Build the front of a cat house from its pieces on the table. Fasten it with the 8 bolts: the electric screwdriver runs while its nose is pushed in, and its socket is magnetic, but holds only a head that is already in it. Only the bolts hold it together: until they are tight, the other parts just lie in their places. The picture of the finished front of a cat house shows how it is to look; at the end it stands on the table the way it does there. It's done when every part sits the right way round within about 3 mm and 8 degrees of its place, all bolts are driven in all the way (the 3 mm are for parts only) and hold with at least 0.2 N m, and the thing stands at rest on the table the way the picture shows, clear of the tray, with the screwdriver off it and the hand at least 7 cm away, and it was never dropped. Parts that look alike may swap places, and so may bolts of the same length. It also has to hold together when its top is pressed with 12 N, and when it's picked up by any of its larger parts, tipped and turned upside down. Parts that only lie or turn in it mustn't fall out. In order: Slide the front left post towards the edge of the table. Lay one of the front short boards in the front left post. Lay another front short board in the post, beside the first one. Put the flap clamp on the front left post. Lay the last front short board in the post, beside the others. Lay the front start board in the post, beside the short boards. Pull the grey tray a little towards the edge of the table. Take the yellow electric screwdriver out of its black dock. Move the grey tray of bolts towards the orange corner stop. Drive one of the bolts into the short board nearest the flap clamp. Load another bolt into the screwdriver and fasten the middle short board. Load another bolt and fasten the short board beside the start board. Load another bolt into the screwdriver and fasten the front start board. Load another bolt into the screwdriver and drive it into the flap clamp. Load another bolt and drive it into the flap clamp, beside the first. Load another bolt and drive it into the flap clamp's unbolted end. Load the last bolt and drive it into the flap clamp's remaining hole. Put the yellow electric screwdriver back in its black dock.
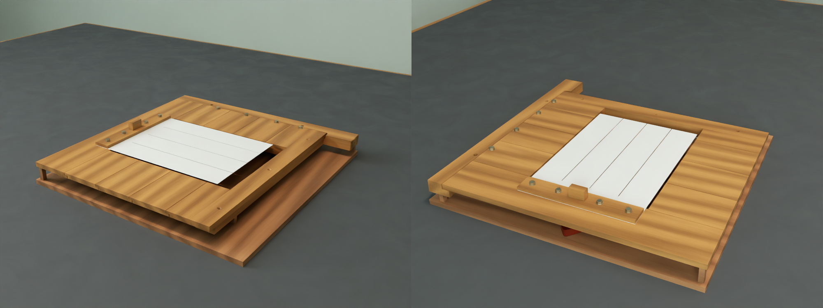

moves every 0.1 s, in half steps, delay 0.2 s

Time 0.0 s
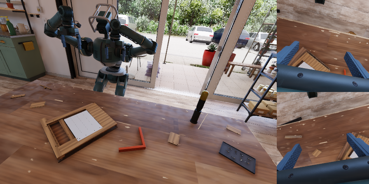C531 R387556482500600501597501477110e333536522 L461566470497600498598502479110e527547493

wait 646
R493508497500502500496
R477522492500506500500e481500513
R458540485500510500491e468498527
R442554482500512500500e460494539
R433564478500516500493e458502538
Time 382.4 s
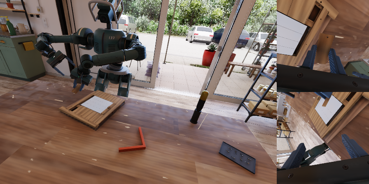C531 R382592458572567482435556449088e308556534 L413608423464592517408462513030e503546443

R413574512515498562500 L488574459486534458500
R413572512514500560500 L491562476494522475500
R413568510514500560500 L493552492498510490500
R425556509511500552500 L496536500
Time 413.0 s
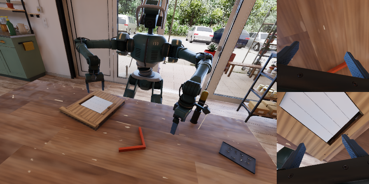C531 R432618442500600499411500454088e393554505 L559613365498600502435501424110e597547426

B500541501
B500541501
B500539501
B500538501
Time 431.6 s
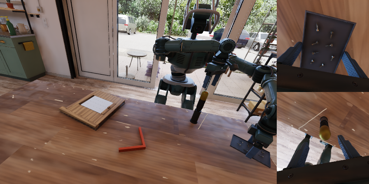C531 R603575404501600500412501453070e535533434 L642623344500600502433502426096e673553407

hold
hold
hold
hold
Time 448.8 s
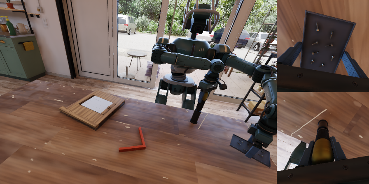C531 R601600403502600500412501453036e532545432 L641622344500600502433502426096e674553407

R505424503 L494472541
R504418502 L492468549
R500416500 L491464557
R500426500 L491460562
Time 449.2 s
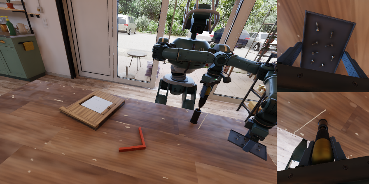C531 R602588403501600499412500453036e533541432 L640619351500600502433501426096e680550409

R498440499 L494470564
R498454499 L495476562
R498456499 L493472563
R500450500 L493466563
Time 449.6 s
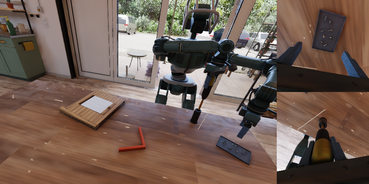C531 R601574403501600499412500453036e535533434 L638611363500600501433501426094e689544412

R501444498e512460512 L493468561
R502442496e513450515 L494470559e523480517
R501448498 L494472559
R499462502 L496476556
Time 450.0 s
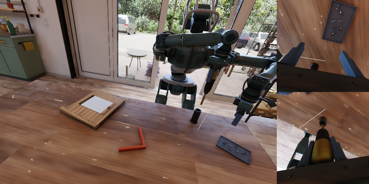C531 R601564402501600499412500453036e536527435 L636605376500600502433501426086e696541416

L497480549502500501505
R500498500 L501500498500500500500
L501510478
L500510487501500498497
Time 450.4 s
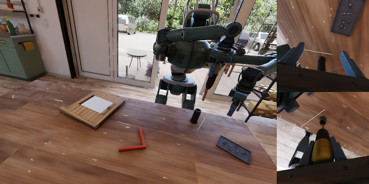C531 R601558403501600499412500453036e537522437 L636600386499600502433501426091e700538420

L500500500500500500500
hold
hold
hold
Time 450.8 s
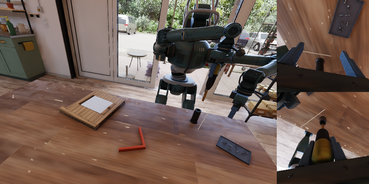C531 R601559402501600499412500453036e537522437 L636601383500600502433501426088e699538419

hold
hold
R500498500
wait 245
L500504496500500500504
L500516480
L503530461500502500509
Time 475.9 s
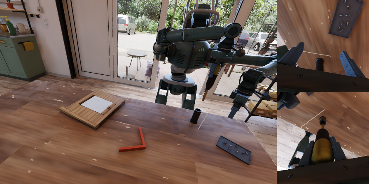C531 R601559402501600499412500453036e537522437 L636601383500600502433501426088e699538419

L507548439
L508560426500502500507
L509568420
L505566423499502502504
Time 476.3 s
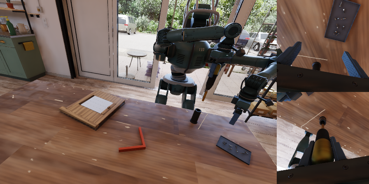C531 R601559402501600499412500453036e537522437 L637607375500600502433501426099e696541416

L503552437
L502534459
L503516479498500499500
hold
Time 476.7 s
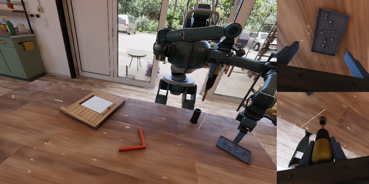C531 R601559402501600499412500453036e537522437 L638619361499600503432502427110e687549411

hold
hold
hold
hold
hold
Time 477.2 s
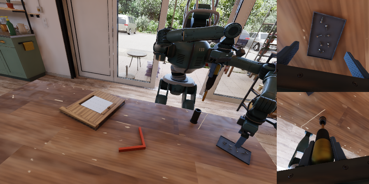C531 R601559402501600499412500453036e537522437 L638623358500600502432501427110e685550410

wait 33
L498502499
L499518497
L498538495
L501556494
L501560494
L502554496
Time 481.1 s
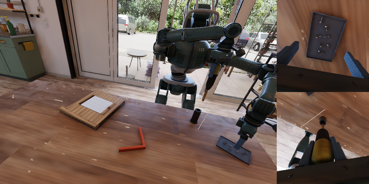C531 R601559402501600499412500453036e537522437 L638626357500600502432501427110e684552410

L500540496500498500497
L501526498
L500518500
L500512500
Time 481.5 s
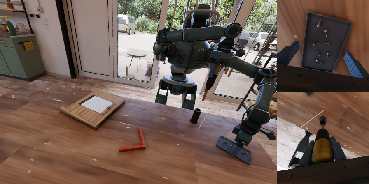C531 R601559402501600499412500453036e537522437 L638637356500600502432502427107e681558409

hold
L500500500500500500481
hold
L500500500
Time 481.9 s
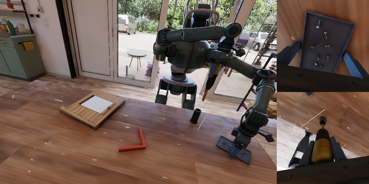C531 R601559402501600499412500453036e537522437 L638640356500600503432502426107e680560409

hold
hold
hold
L500500500499502502490
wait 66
L500494500
L500482500
L501464498e509474500
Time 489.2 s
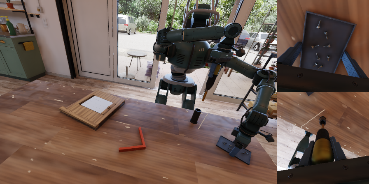C531 R601559402501600499412500453036e537522437 L638640356500600503432502426096e680560409

L499444497
L496432498
L496432498
L498444499
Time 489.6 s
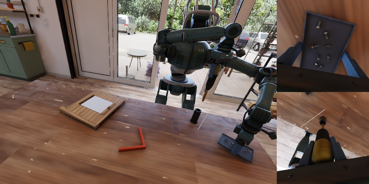C531 R601559402501600499412500453036e538523437 L639633356499600502432501427096e682556409

L499460502
L499474502
L500484500
hold
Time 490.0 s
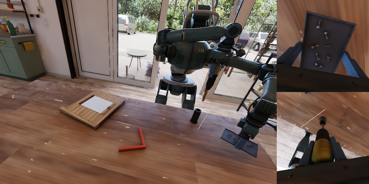C531 R601559402501600499412500453036e538523437 L638624356499600502432501427096e683551410

hold
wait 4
B500499500
B500496500
B500492500
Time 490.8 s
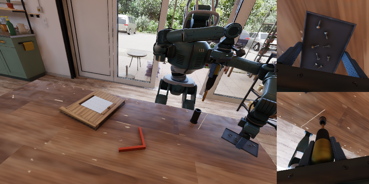C531 R601559402501600499412500453036e538523437 L638623356499600502432501427096e683551410

L499492502 B500488500
B500485500
B500482500
B500479500
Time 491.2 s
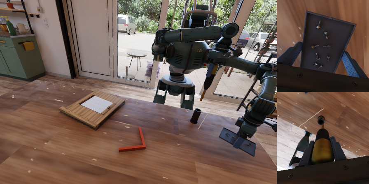C531 R598559403501600499412500453036e535523438 L635623356499600502432501427096e681551411

B499476500
B499473500
B500470500
B500468500
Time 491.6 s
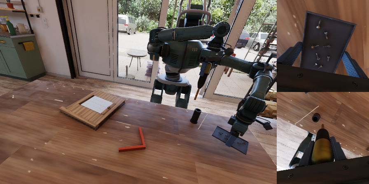C531 R589559405501600499412500453036e527523440 L626624359499600502432501427096e672551413

B500466500
B499463499
B499462499
B500461500
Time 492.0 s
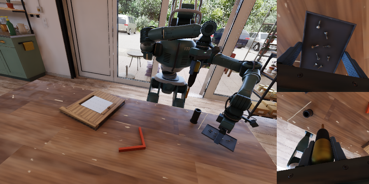C531 R576559408501600499412500453036e514523443 L613623362499600502432501427096e660551416

B500460500
B500459500
B499459500
B499460500
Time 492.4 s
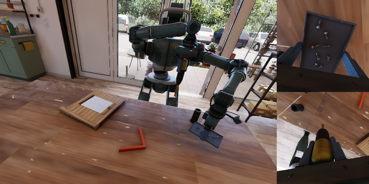C531 R559559412501600499412500453036e498523446 L596624365499600502432501427096e644551419

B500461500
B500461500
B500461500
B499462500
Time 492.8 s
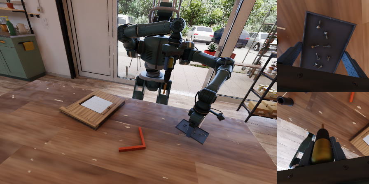C531 R543559416501600499412500453036e481523450 L580623369499600502432501427096e627551423

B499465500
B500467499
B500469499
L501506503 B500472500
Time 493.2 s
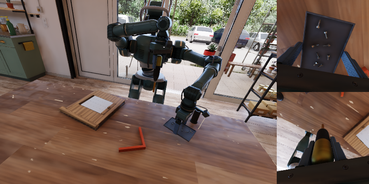C531 R528559420501600499412500453036e466523454 L565623373499600502432501427089e612550427

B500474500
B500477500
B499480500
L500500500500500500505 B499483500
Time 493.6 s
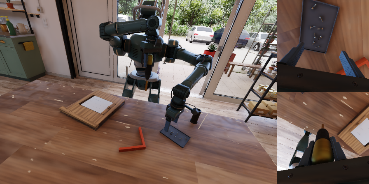C531 R516559422501600499411500453036e454523457 L553623376499600502432501427086e600550429

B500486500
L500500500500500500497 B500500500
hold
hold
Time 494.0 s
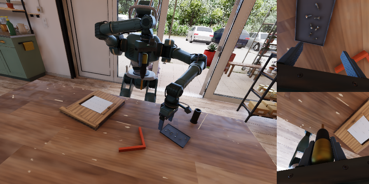C531 R510559424501600499411501453036e447523459 L546623377499600502432501427091e592550431

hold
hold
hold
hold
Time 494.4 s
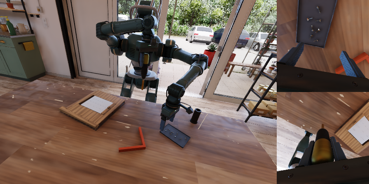C531 R511559424501600499411500454036e448523458 L548623377499600502432501427088e594551431

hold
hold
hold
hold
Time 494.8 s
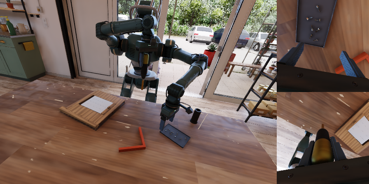C531 R511559424501600499411500453036e448523458 L548623377499600502432501427088e594550431

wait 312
L502502501500510500496
L506504501500530500500
L511506501500552500490
L514508502500572500500
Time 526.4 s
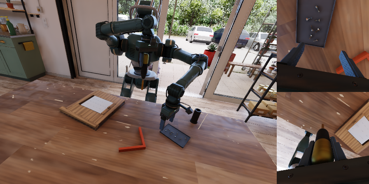C531 R512559424501600499411500453036e448523458 L548623377499600502430501429084e594551431

L516510503500586500490
L518514504498592499500
L519514502498596499490
L517514501500596500500
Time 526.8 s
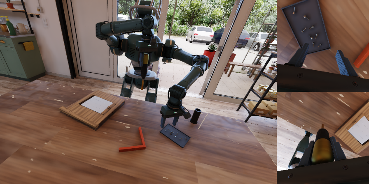C531 R512559424501600499411500453036e448523458 L553625376501600502402501478065e596552432

L517512501500596500490
L517512501500596500500
L518512500500596500490e507502503
L518514500500598500500
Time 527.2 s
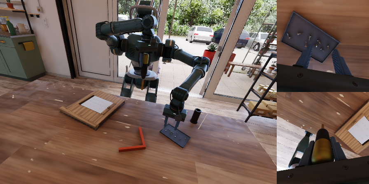C531 R511559424501600499411500453036e448523458 L556628375502600501407502538047e598554433

L518514500500598500490
L519516502500598500500
L520514500500596500491
L518514500500590500500
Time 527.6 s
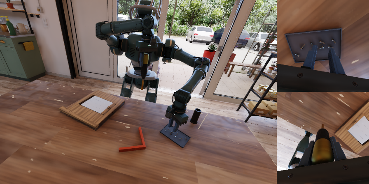C531 R512559424501600499411500453036e448523458 L559631373502600499462502592027e600556434

L514512498498578499496
L511510501500562500500
L506506501500542500500
hold
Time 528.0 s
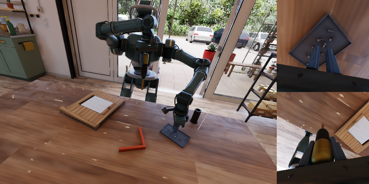C531 R512559424501600499411500453036e448523458 L561634373502600498516502599015e602558434

hold
L500498500500500500500
hold
hold
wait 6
